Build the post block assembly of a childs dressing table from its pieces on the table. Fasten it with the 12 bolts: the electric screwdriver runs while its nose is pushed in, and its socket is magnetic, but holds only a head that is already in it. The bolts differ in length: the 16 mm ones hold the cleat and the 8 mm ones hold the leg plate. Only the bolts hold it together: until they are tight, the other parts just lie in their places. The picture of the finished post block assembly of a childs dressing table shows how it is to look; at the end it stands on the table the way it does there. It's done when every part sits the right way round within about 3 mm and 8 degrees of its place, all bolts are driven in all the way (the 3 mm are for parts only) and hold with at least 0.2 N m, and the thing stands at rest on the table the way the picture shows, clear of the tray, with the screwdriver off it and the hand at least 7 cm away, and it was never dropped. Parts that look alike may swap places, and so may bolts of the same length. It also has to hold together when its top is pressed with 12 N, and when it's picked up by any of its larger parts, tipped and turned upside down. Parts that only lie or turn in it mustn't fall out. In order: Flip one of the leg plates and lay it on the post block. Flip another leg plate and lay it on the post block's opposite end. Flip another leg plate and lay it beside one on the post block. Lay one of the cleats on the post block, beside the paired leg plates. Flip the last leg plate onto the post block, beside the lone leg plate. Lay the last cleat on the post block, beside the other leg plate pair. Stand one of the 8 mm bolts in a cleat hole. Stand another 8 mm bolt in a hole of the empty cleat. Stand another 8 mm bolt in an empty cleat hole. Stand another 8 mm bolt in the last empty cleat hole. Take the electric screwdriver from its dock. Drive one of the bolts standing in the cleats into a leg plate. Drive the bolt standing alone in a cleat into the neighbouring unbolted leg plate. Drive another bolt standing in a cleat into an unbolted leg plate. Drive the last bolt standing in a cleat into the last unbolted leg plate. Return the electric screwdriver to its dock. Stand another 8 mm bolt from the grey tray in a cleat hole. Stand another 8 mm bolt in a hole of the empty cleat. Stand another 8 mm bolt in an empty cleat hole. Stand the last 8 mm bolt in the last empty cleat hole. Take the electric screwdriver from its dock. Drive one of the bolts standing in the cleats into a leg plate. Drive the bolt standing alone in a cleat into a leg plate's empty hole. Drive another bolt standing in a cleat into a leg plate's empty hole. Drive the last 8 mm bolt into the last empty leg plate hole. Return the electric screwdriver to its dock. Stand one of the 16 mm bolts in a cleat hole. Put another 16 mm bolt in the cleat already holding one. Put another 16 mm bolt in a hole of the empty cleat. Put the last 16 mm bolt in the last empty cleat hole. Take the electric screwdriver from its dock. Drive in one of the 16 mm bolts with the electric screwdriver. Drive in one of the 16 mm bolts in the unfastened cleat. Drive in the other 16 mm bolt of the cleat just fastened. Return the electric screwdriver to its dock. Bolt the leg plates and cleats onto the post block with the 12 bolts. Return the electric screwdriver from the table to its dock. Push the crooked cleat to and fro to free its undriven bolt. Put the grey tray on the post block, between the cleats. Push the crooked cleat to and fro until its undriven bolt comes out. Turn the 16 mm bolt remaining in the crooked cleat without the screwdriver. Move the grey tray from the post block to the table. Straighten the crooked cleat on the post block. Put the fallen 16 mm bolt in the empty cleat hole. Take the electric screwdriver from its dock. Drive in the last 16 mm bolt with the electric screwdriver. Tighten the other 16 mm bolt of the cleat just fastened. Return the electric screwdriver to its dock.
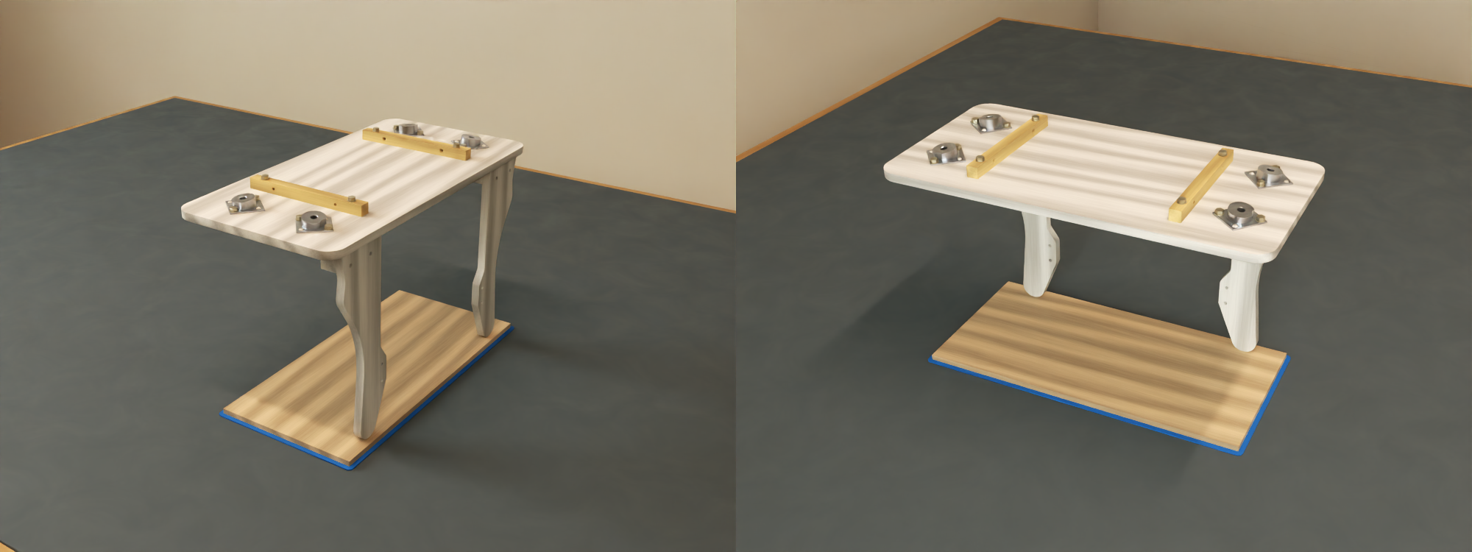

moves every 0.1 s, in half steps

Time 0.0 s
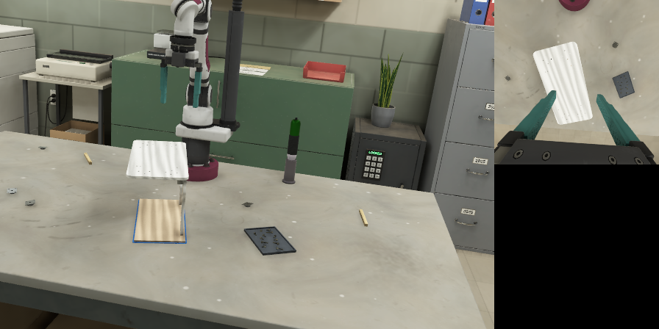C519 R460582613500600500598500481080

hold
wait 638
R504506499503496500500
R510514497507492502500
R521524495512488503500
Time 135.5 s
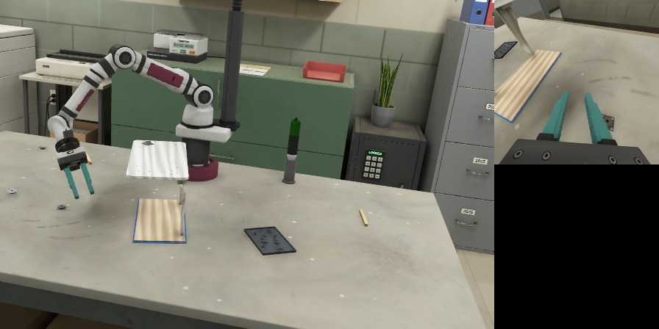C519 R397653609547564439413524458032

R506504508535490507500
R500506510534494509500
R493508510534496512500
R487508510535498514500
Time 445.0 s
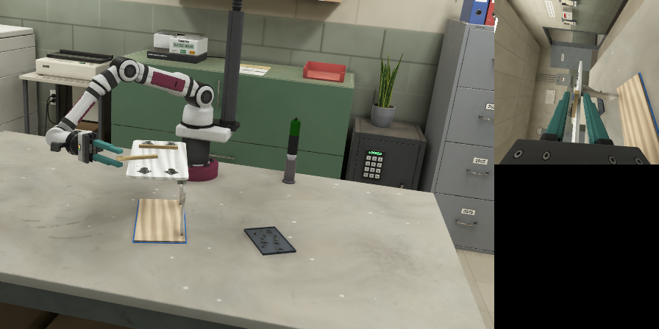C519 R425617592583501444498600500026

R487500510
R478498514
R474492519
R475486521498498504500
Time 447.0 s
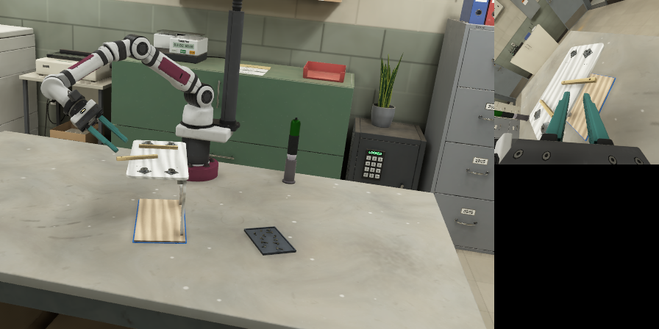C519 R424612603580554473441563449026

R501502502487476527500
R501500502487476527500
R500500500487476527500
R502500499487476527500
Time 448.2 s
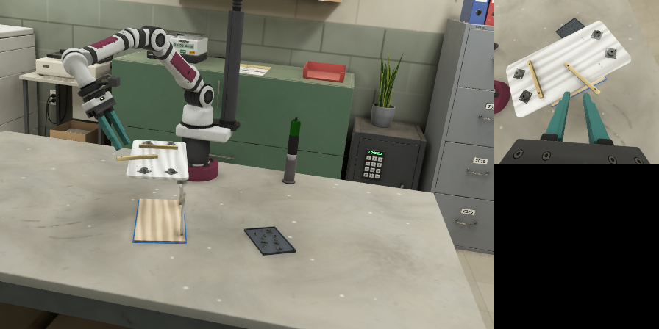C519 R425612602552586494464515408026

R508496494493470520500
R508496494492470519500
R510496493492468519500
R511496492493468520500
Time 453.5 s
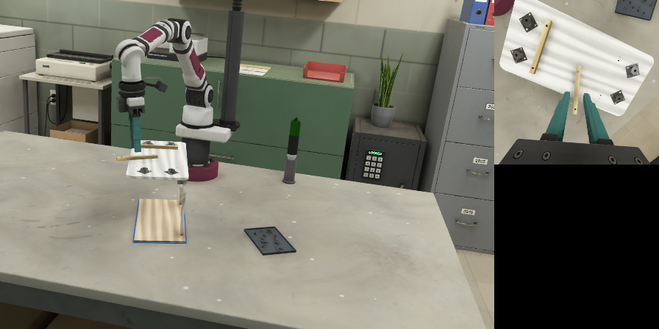C519 R435611596508600504544500410026

R500504500
R501510502500498500500
R503516500
R503520500
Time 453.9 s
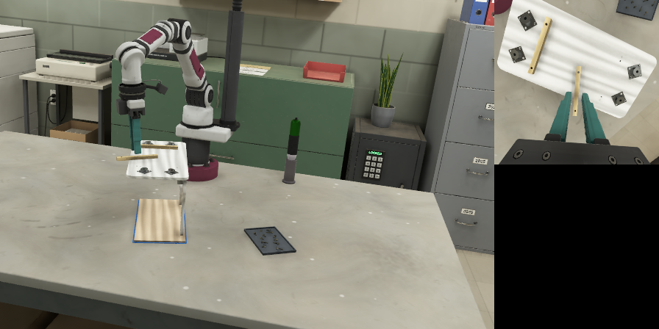C519 R435613597508600504545500411020

R503522500500498500500
R504518502
R504512502
R501506502
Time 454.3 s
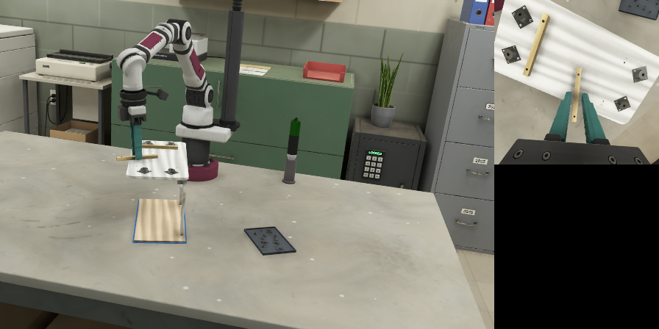C519 R435617597508600504546500411020

hold
hold
R500500500500500500487
hold
hold
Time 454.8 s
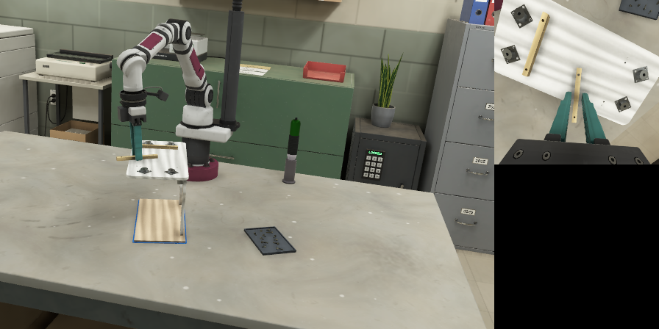C519 R435617597508600504546500411017

hold
R500500500500500500497
hold
R500500500500500500497
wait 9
R500496500
R500490500
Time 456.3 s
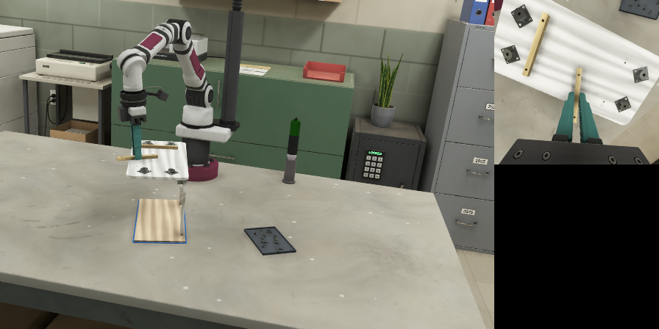C519 R436617597508600504546500411008

R503484498
R507476492500504500500
R517474482500512500500
R529476471500520500500
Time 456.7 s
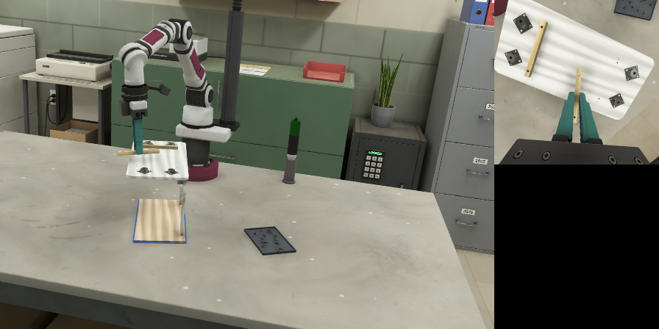C519 R437613595508600504542500409008

R540482463500526500500
R546488458500530500500
R549498461500528500500
R543508468499524498500
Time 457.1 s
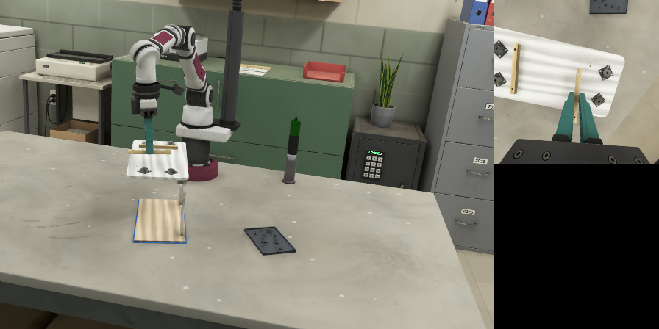C519 R446610587508600503523501403008

R531516477497518500500
R518522487497510500500
R509520496499504498500
R504516499
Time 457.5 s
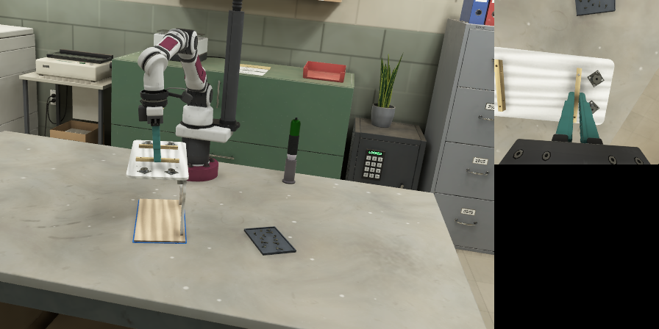C519 R451614584508600501515500401008

R502510499
R500506500
R500502500
hold
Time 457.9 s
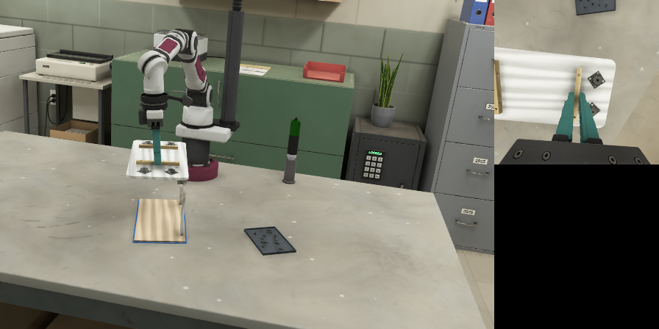C519 R451616584509600501515500401008

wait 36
R500502500
R498504501
R498506501
R498508501498502501500
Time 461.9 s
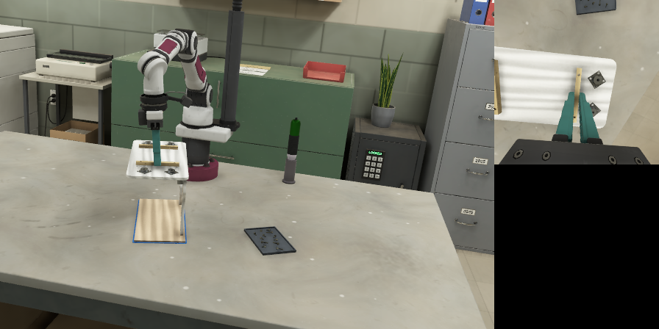C519 R451616584509600501515500401008

R498508501
R498506501500500500500
R500506500
hold
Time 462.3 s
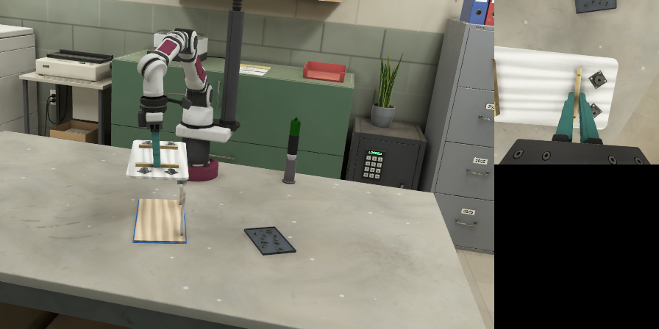C519 R451617584508600501514499401008

hold
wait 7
R500504500500500500518
hold
hold
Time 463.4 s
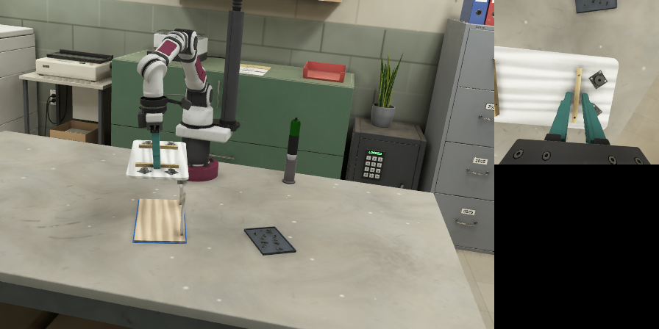C519 R451618584508600501514500401025

hold
hold
hold
hold
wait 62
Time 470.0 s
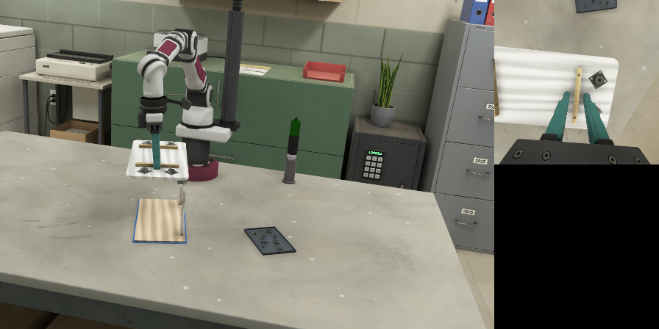C519 R451618584508600501514500401026

hold
hold
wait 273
R500494500
R502484499498500501500
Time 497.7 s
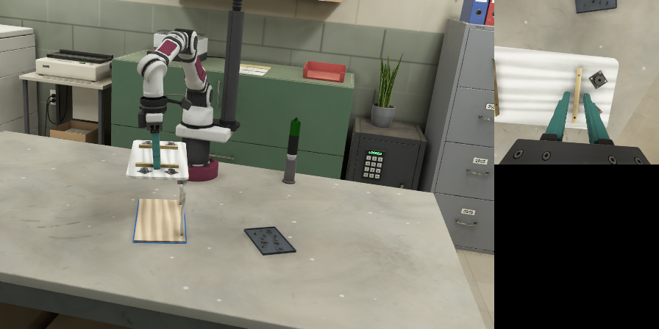C519 R451618584508600501514500401026

R503468490496500501500
R507456480491498502500
R519452466485498504500
R534454452481496504483
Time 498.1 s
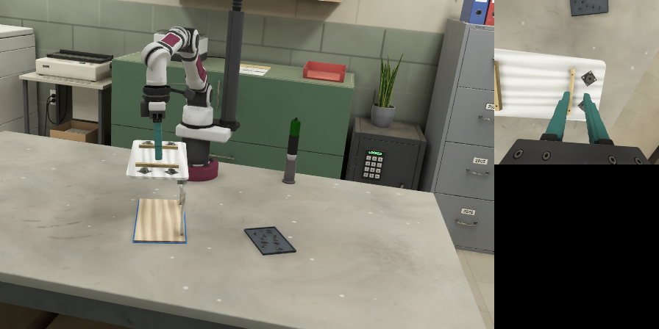C519 R453609581507600495515494401026

R552468449481494504500
R571488455482494503500
R586512471488494501500
R594532490494492502500
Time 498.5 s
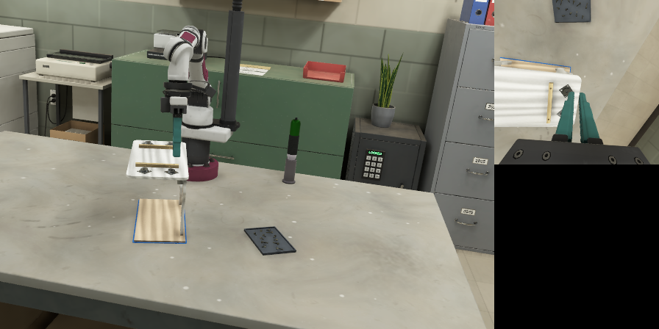C519 R464606572505599484519484403009

R594548505498492501500
R590556518503494500500
R586562528507494500500
R581566535508494501500
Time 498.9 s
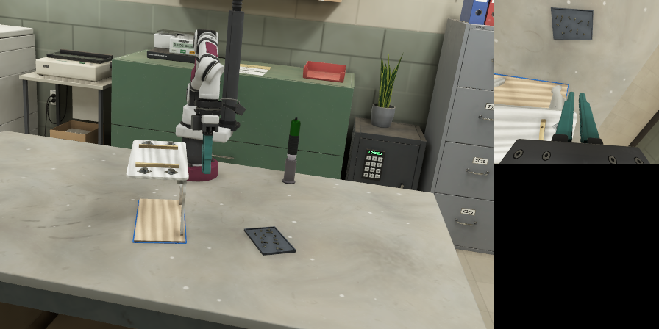C519 R486617575504599486525485404009

R576568538508494501500
R571568539508494501500
R567570543508494501500
R565572547508494501500
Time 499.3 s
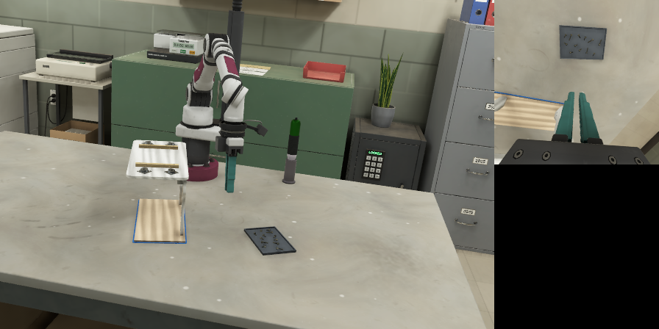C519 R501632583502600491529491405009

R564572552508494501500
R559570553508494501500
R555570551508494501500
R548568544507494502500
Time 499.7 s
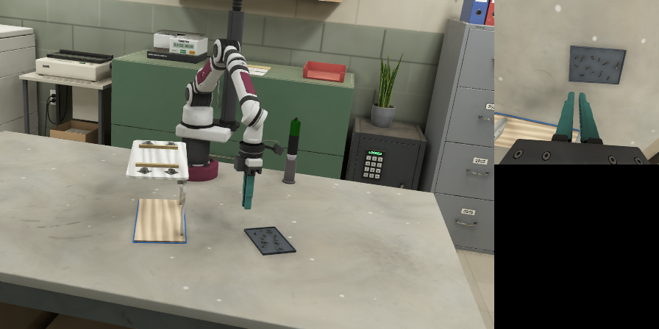C519 R513647594501600497533497406009

R535560537
R523548528503498500500
R514532515
R505520504
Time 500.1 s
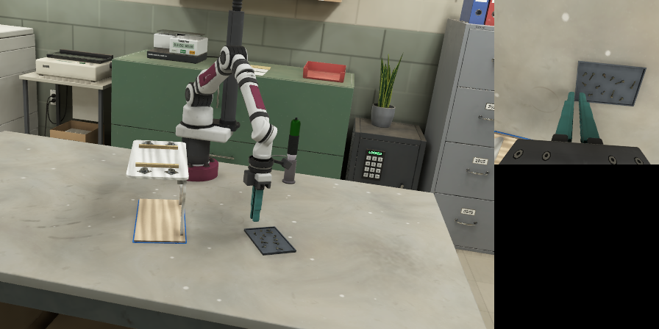C519 R519658600499600500535500406009

hold
R500502500
hold
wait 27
R500502500
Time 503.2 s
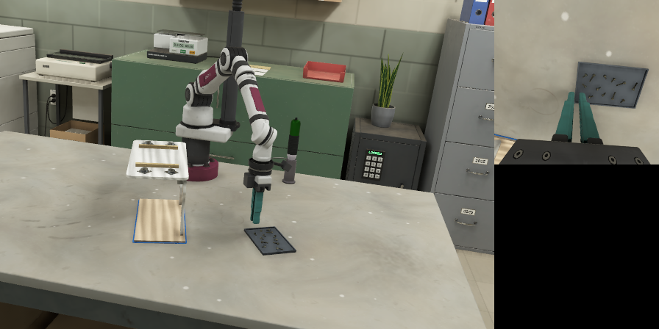C519 R519659600500600500535500406009

R500506500
R500514500
R500520503
R500522503
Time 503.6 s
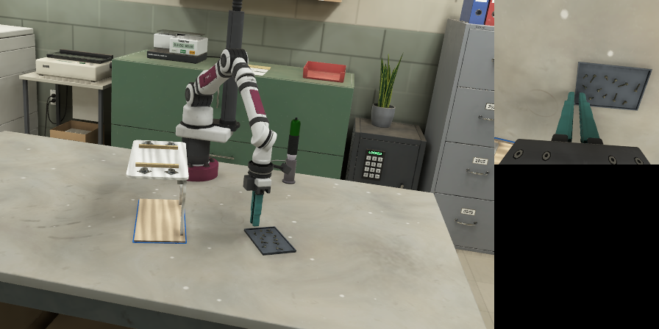C519 R519661600500600500535500406009

R500520503
R500516500
R498510501
R498506501
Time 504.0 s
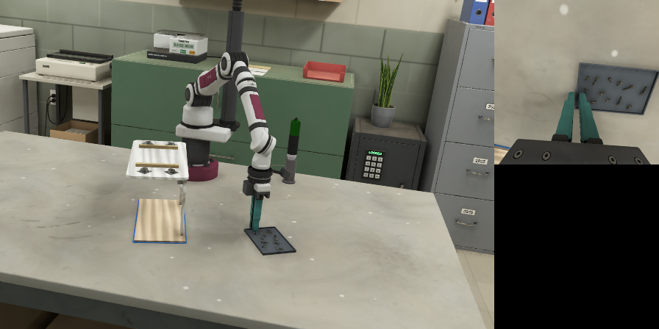C519 R519665601500600500535500406009

hold
R500502500500500500491
hold
hold
R500502500
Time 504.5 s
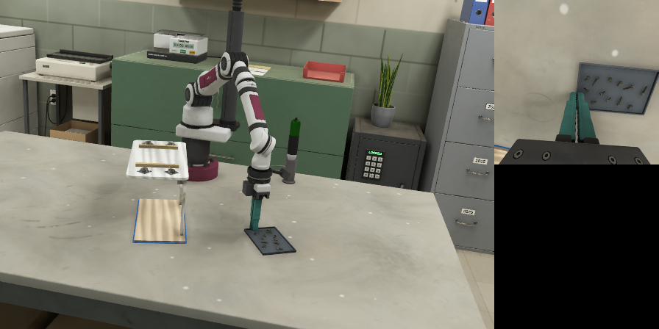C519 R519665601500600500535500406003

hold
hold
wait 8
R498502501
R498502504
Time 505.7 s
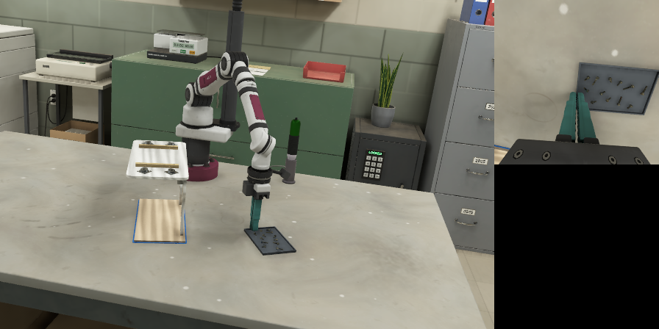C519 R519665601500600500535500406003

R496502508
R491502514
R487502522
R486502528
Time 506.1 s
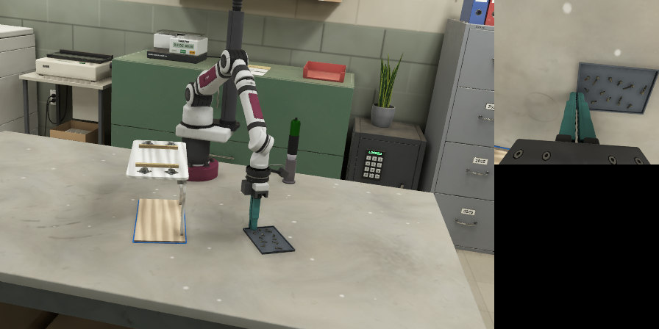C519 R518665602500600498535498406003

R485502531
R483504535
R482504536
R480502537
